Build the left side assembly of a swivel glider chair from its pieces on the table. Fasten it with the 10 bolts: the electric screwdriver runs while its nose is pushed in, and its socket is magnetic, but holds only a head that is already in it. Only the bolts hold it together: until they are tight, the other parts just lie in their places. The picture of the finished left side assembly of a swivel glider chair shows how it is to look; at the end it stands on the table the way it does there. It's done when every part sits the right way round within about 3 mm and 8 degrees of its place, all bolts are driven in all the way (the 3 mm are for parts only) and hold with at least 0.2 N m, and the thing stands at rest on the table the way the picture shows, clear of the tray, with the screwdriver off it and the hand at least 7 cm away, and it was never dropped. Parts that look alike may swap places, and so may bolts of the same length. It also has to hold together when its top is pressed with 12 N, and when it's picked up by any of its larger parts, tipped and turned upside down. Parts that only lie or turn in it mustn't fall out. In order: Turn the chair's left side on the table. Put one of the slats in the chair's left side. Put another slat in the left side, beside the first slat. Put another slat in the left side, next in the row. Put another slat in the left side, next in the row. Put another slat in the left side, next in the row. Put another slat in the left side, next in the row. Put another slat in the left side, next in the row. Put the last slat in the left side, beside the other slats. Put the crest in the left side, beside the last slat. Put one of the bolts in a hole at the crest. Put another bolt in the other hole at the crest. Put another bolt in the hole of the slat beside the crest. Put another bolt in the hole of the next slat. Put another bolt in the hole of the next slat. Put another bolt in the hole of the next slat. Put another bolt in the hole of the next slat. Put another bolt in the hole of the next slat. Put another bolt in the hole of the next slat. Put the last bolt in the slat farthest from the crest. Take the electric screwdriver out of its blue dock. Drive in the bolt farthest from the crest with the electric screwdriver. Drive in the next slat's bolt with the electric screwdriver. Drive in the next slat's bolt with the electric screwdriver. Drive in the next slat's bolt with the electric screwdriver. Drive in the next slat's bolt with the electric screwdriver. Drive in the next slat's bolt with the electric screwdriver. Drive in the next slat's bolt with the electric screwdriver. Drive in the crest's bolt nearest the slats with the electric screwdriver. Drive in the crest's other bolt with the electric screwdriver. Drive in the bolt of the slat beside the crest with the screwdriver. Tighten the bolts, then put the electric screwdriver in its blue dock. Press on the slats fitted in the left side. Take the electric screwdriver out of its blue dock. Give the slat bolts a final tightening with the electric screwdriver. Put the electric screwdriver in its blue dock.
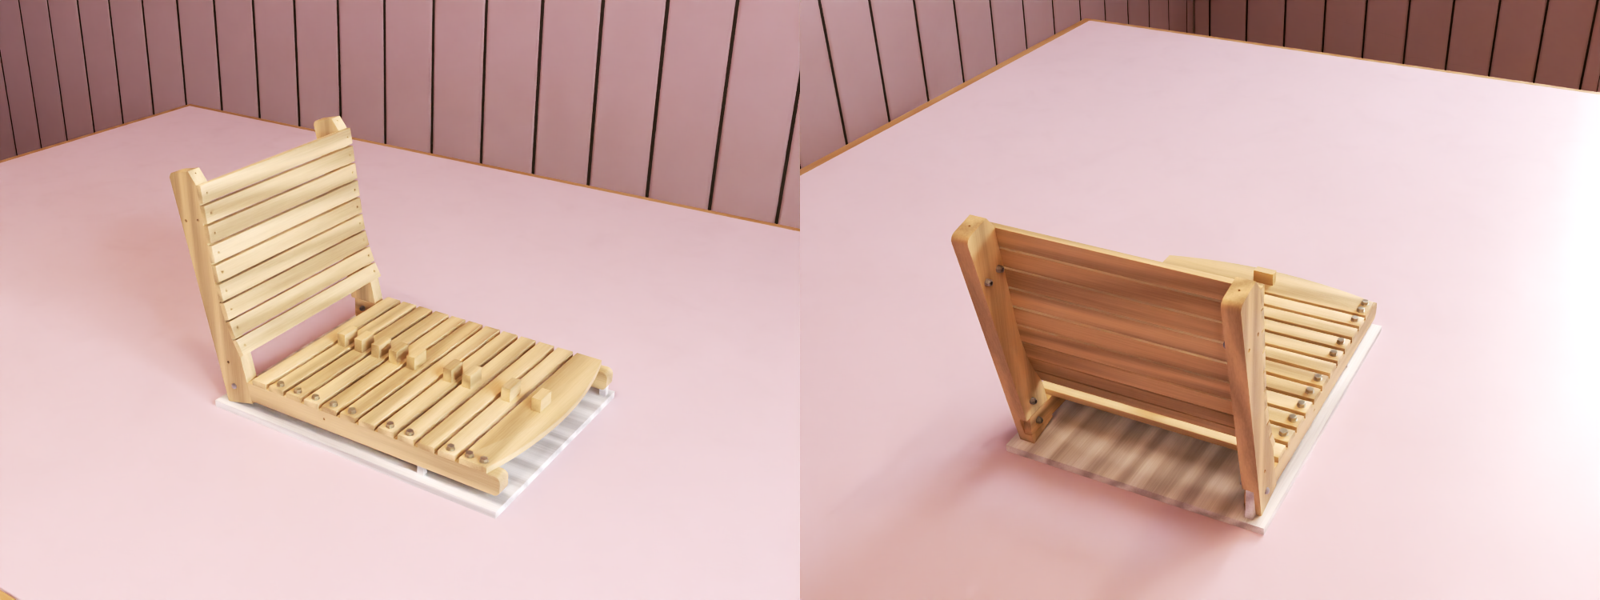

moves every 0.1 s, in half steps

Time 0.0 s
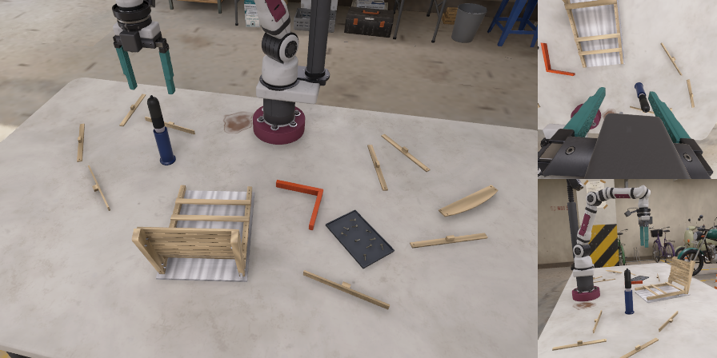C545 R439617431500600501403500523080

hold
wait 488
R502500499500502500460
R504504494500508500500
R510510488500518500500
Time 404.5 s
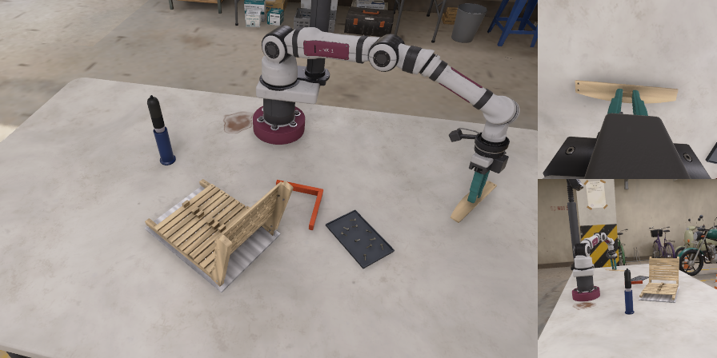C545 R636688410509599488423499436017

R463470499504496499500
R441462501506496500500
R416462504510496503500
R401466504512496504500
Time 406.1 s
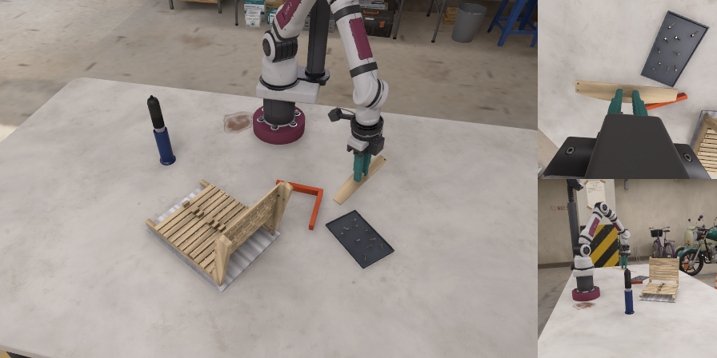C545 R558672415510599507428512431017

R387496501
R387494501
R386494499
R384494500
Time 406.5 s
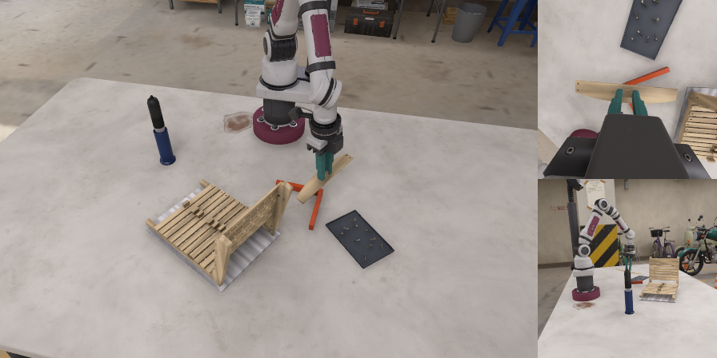C545 R535670415510599507429512431017

R383496498500498504500
R385496497497498503500
R386496494495498504500
R386496493495496504500
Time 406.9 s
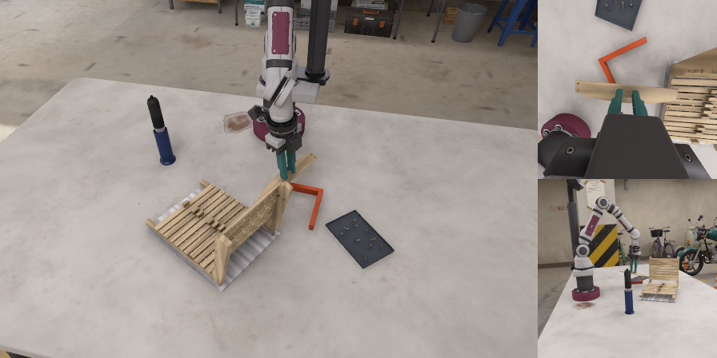C545 R512669415510599505429511430017

R388498492495496504500
R392502492493496505500
R389502491493496505500
R386502488493496503500
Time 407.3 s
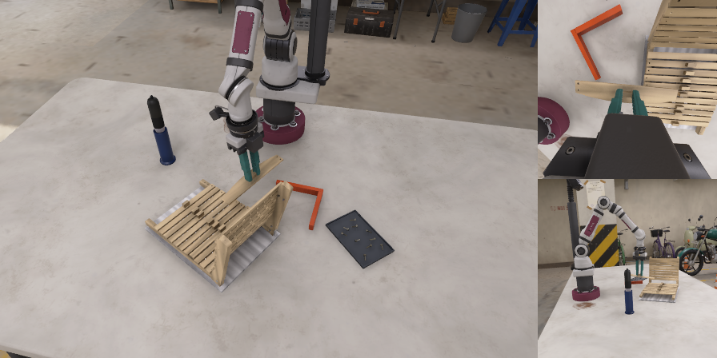C545 R490669414510600501431508428017

R384504489493498503500
R383508491491498504500
R386512493491496504500
R389516491490496502500
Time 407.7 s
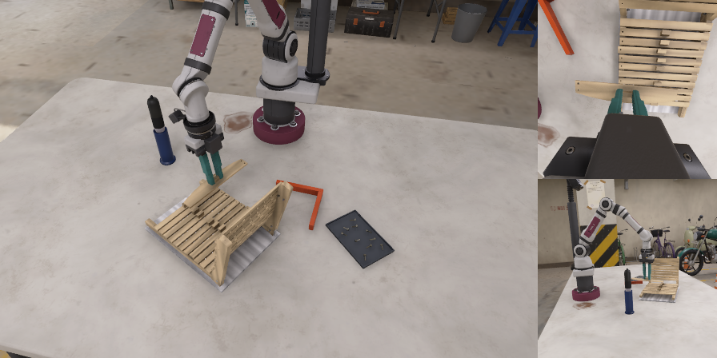C545 R467671412510599496433504426017

R395528489490496502500
R403540488491496499500
R424548493494498500500
R445550497496498500500
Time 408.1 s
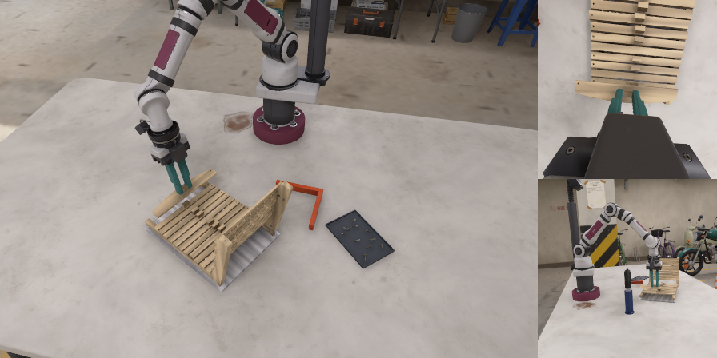C545 R448678410512599491435501424017

R470542499
R487528499
R497514497
R499504498
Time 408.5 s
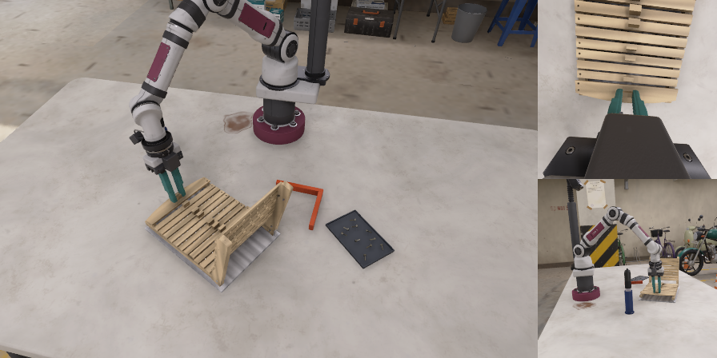C545 R445684410512599490435500424017

hold
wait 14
R501502502
R501504502
R501506502
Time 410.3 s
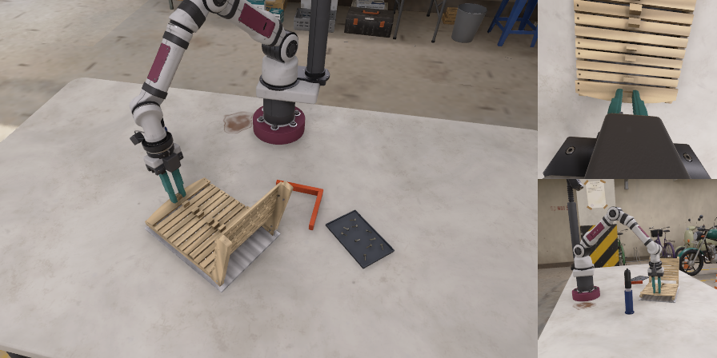C545 R445685410512599490435500424017

R501508502
R501508502
R500506500
R500504500
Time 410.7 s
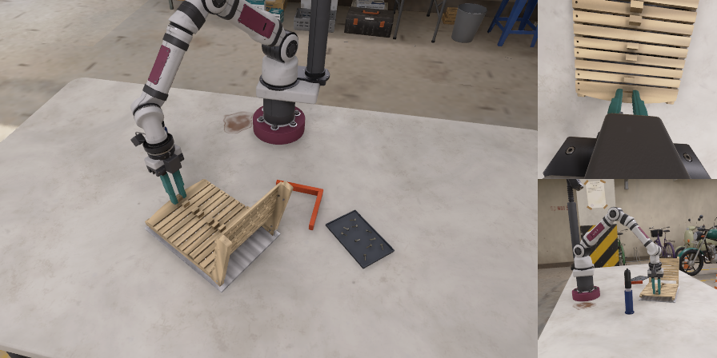C545 R445686411512599490435500424017

R500504500500500500515
R501504502500500500509
hold
R500500500
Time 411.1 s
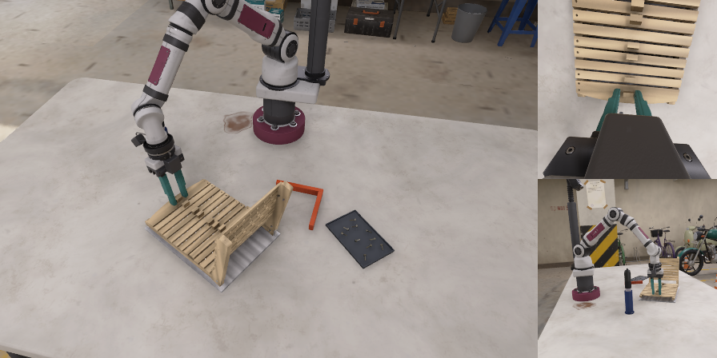C545 R445687411512599490435500424026

hold
hold
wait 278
R500496500
R502488499
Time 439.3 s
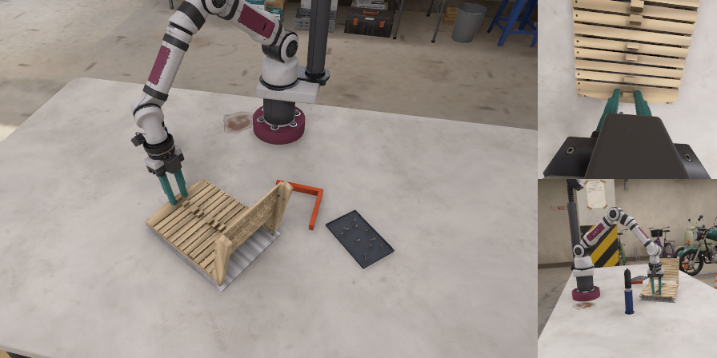C545 R445686411512599490435500424026

R511476500501498502500
R529464497501492504500
R552458495502484506500
R576464492503476507500
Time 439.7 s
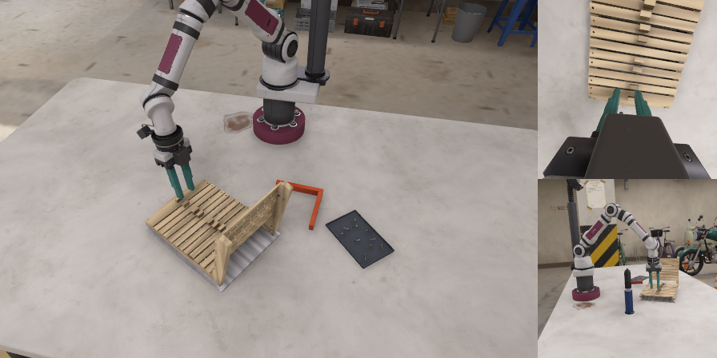C545 R452679410509599491441498419026

R596472493503472507506
R605482494503470507500
R609488494503468507500
R607492493503470507500
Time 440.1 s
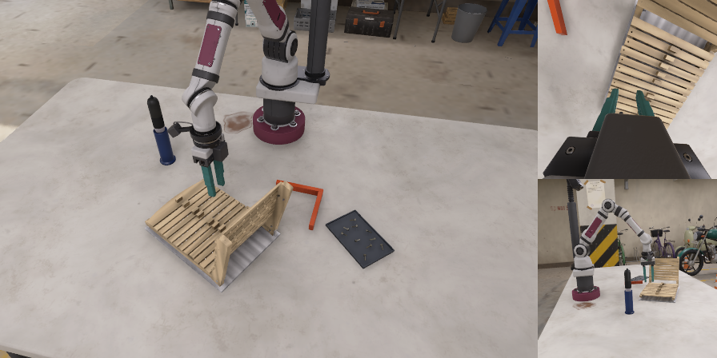C545 R473675409503600494460496409032

R606494491500470506500
R610496490500470504500
R613498487500470504500
R614498484500470504500
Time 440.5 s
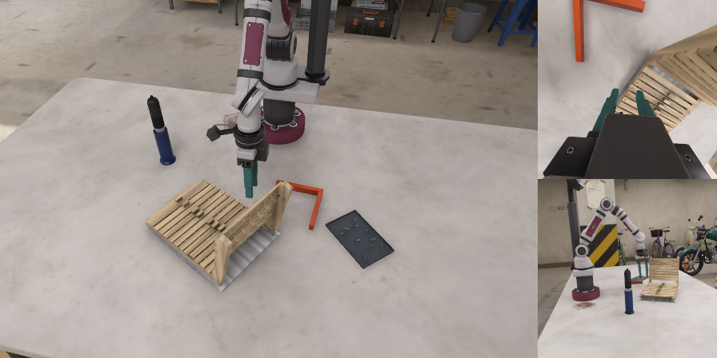C545 R495674406499600495480494402032

R613500482500470504500
R610502479500470504500
R606504474500472504500
R607506472500472504500
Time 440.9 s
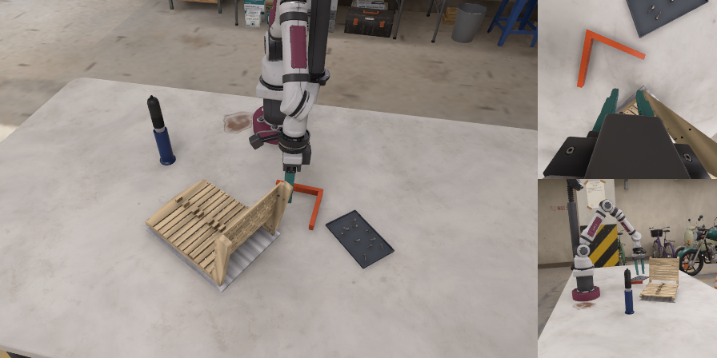C545 R517674401494600494500494400032

R606510468500472504500
R605514460501472502500
R604520452503472501500
R598526449506472498500
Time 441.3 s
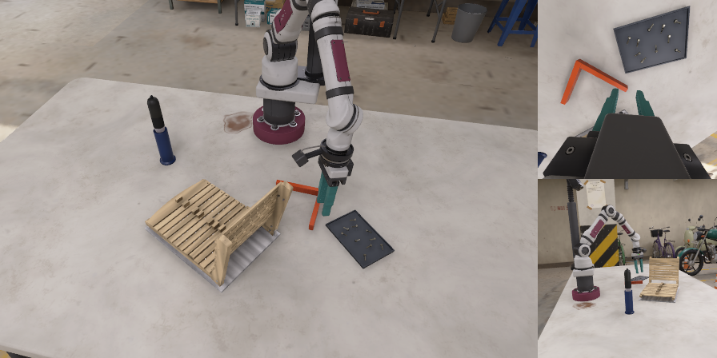C545 R537678393492600495520496402032

R592534450506472493500
R581542449507472491500
R564544456507474491500
R544538470505482492500
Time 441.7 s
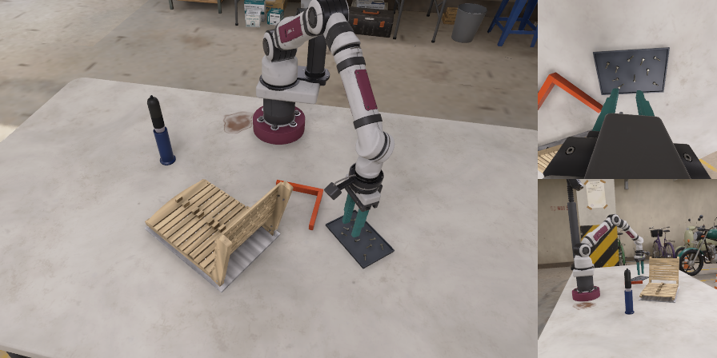C545 R552686383497600500537501407032

R525528482503490492500
hold
hold
R500500500
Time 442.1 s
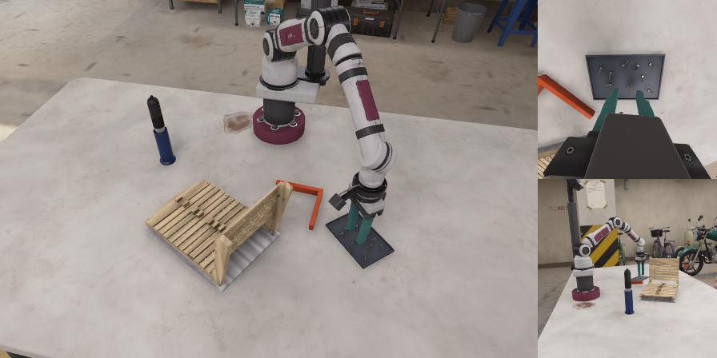C545 R554688382499600501540501408032

hold
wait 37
R500500500500500500495
R500506500500498500500
R502512499500496500500
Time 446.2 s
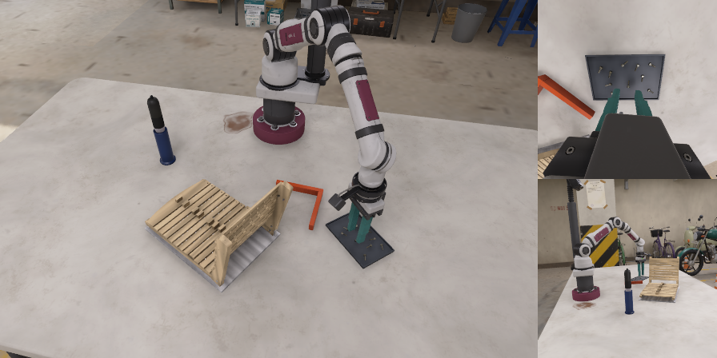C545 R554689382499600501540501408027

R501520497500494500495
R501526497500494500500
R499526498500496500495
R500520500
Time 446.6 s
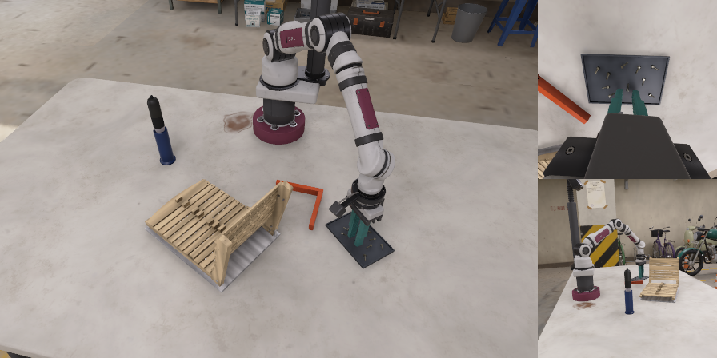C545 R554693382499600501543501410017

R500512500498498501495
R502508499
R502504499500500500500
hold
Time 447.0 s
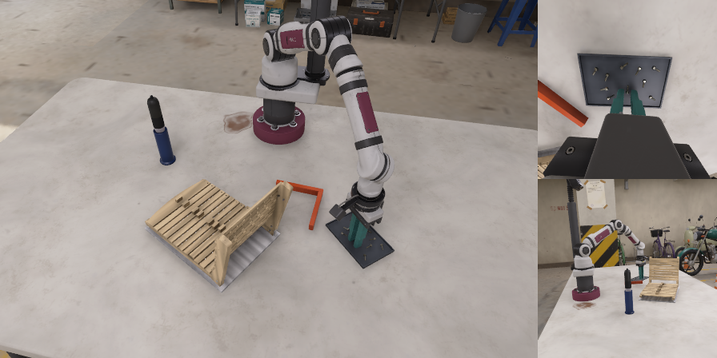C545 R554695382499600501544501410012

R500500500
R500500500500500500497
hold
R500500500500500500497
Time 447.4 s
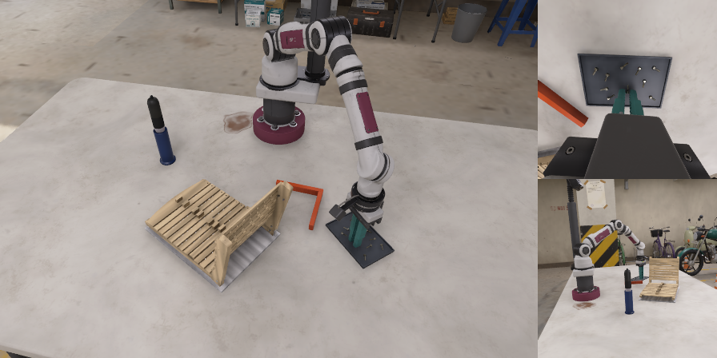C545 R554695382499600501544501410008

hold
hold
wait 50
R498496501
R496488501499500503500
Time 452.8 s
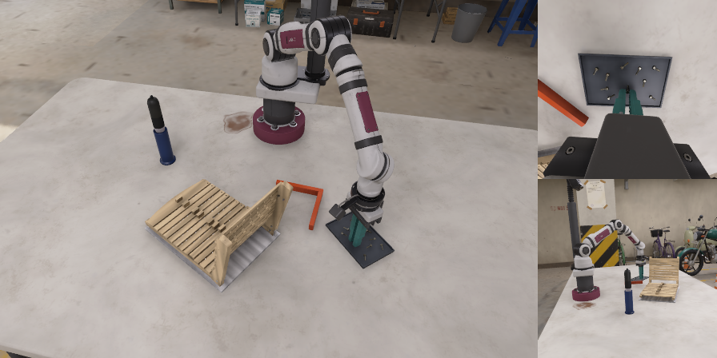C545 R554694382499600501544501410006

R485476506498502507500
R468462512498504516500
R446456521495508526500
R426458531495510536500
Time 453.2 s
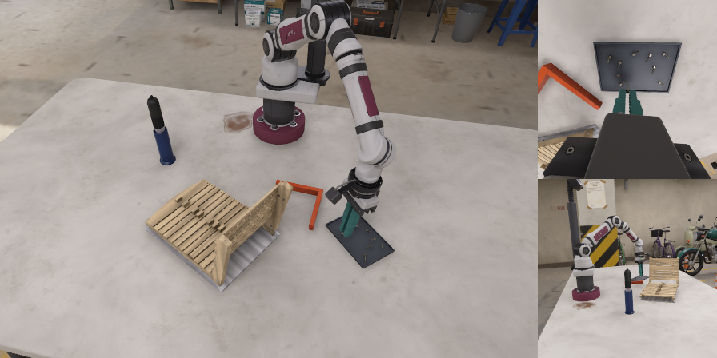C545 R546687385486599498540503408006

R410466539495512543500
R399474545494512545500
R395480545494510545500
R395482545494510545500
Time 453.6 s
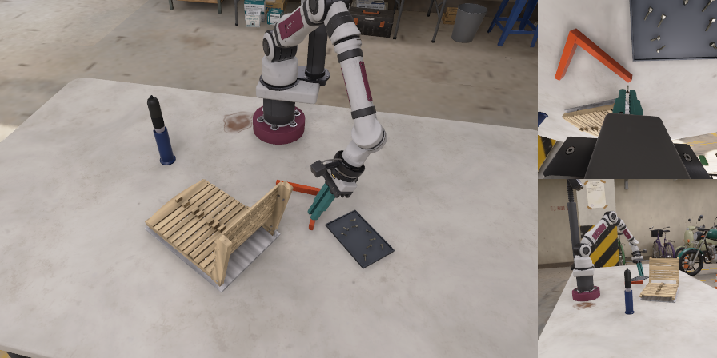C545 R526682393458591495531510406006

R395482545494512545500
R396482547493512543500
R396482548491510544500
R396480548491510544500
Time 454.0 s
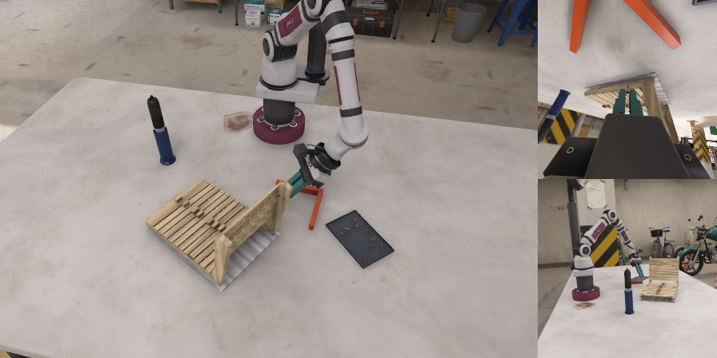C545 R505678403433574494521511403006

R397478550491510542500
R399478554491510542500
R401482553491508542500
R401484549489508543500
